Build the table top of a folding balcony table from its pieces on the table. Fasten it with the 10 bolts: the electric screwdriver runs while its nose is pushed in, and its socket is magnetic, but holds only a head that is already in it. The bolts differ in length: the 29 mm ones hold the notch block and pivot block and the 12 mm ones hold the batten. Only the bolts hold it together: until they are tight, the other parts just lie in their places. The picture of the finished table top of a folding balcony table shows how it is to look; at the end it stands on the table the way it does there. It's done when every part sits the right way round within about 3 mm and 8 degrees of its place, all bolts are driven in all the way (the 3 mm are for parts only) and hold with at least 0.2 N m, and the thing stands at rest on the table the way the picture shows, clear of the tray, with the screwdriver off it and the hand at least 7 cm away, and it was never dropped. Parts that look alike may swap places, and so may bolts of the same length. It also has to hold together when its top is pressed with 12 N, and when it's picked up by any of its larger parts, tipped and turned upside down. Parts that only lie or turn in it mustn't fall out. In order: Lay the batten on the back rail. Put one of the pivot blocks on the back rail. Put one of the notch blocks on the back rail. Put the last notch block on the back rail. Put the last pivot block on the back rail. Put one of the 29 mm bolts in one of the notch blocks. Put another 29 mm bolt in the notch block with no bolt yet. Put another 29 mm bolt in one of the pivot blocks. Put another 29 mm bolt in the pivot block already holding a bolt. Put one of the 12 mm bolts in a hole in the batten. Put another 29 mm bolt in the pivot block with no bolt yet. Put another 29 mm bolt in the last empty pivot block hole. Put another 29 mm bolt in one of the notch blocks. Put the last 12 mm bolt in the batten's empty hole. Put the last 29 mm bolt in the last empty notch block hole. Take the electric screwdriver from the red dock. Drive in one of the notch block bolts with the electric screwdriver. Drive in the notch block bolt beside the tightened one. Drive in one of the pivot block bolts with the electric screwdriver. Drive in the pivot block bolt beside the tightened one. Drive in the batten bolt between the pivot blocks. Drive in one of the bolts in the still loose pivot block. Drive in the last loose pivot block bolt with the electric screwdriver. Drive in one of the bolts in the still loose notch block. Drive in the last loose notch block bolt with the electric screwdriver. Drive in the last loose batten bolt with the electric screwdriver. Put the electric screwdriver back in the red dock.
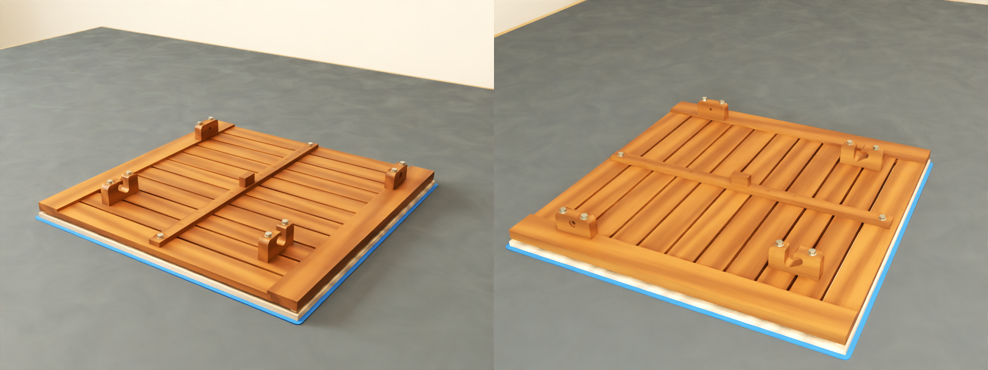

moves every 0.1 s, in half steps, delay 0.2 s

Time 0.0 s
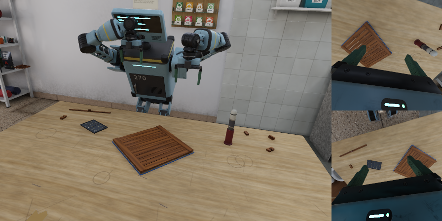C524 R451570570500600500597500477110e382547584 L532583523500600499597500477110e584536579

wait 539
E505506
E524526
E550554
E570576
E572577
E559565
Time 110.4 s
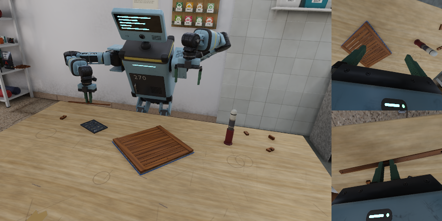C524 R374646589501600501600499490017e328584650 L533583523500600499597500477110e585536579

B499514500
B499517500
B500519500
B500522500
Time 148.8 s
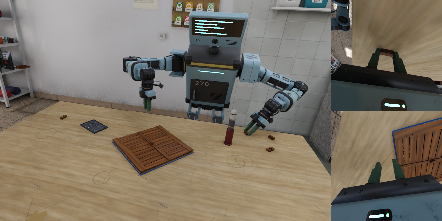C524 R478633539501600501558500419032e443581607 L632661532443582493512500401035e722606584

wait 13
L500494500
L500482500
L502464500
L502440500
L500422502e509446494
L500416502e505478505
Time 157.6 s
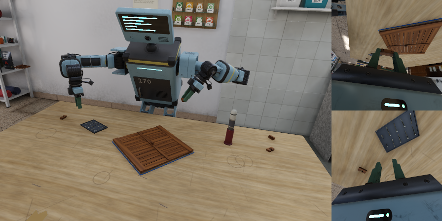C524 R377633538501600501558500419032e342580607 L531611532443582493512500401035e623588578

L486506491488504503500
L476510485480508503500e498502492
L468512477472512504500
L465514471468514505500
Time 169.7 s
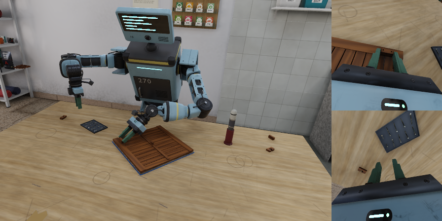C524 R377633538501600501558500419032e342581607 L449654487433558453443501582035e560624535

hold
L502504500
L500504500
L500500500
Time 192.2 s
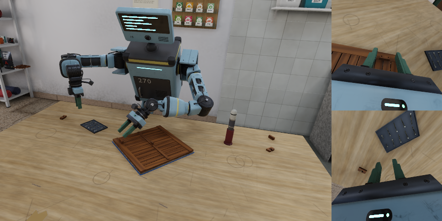C524 R377633538501600501558500419032e342581607 L448645487433558453443501582050e560620532

R484508512506512490500 L524464505500496498500
R475510518507518486504 L549456509501494494500
R468512522508522482500 L570454510500492490500
R464516523510524479506 L584456509499490488500
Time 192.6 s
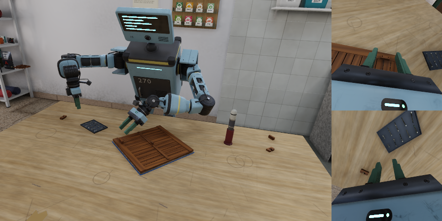C524 R373635541508600504551499414035e341582610 L454638488435559451441502581050e564616531

R462518523511524477500 L590458508499488488500
R460516524509524477505 L594456505499488486500
R459512526507526478500 L594454505499490486500
R457508528507526478505 L592454507501490487500
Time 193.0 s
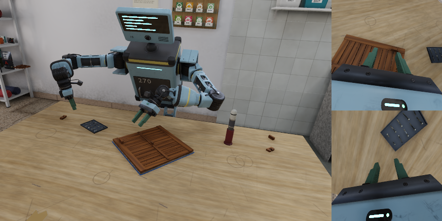C524 R365638546526596508534499406046e339583618 L473628490446564446435509575050e578608533

R457508527507524478500 L590454506501488487500
R458512522505524476506 L591452501501488485500
R457514520503524477500 L591454503501490485500
R457512520503524477505 L592456505501490487500
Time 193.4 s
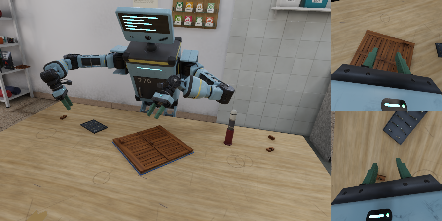C524 R357640551542591507518499402057e338584623 L490619491455568442430514570050e588601536

R461512519503526477500 L592460505501490487500
R463512519501526477500 L590460506501490487500
R463512519499524478500 L588458506501490487500
R463512519499522478500 L586456507501490485500
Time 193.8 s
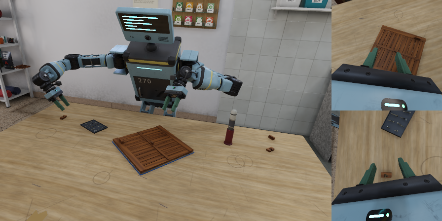C524 R347643556560580497496499400062e338585630 L513609493468572439427522564050e603590546

R469514516500518482500 L583456505501490485500
R478518511499514488500 L579460504503490487500
R489520505499508494500 L568464503502492491500
R494520501 L554470504500494492500
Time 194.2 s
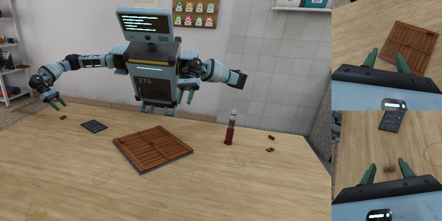C524 R341646559569571487482500402062e338587632 L531599494480575438425528559050e611584554

R500512498500500500500 L538480503501496494500
R500506500 L523488503501498496500
R500502500 L513492501
hold
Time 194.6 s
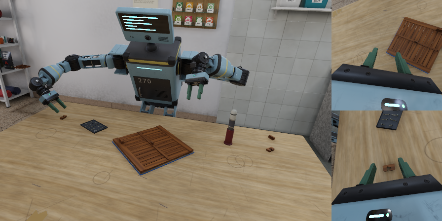C524 R340649559569571486481500402062e338588631 L540594495485576437424532557050e614581559

hold
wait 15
R500502500
R500510500
R502522500500500500497
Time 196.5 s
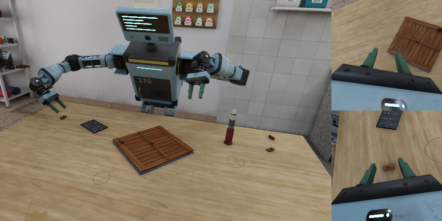C524 R340649560569571486481500402062e338588631 L540594495485576437424532557050e614581559

R502534500500500500507
R500538500500500500497
R498536500
R498528500500500500495
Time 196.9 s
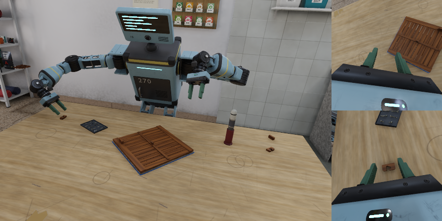C524 R340654560569571486481500402059e338590629 L540594495485576437424532557050e614581559

R500520500e500500490
R502514500
R500506500
hold
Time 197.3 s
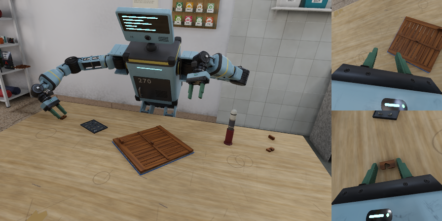C524 R340660560569571486481500402054e338591627 L540594495485576437424532557050e614581559

hold
R500500500500500500480
hold
hold
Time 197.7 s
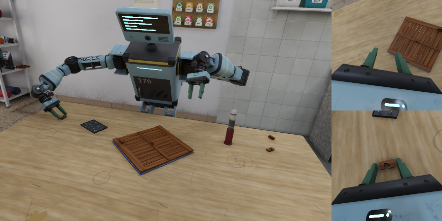C524 R340661560569571486481500402052e338591627 L540594495485576437424532557050e614581559

hold
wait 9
R500494500
R500486500
R500470500
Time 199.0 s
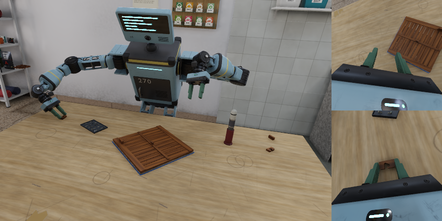C524 R340660560569571486481500402043e338591628 L540594495485576437424532557050e614581559

R500454500
R500448498
R502452500
R502464500
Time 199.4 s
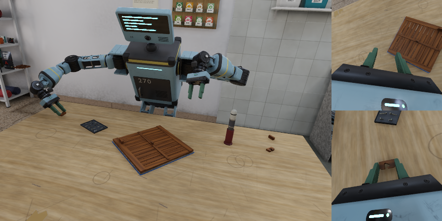C524 R340651559569571486481500402043e338588630 L540594495485576437424532557050e614581559

R500476500
R500490500
hold
hold
